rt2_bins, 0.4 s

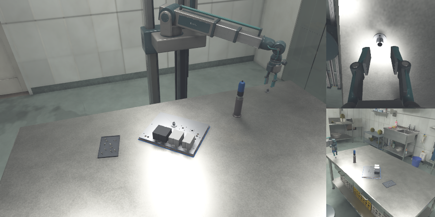R 528 493 62, 3 -6 -100, 96 29 1, 36. Base. Camera 1682 -464 831, -80 19 -57, 25 97 -4

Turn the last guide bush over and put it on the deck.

0 128 128 117 130 130 127 160 128 128 128
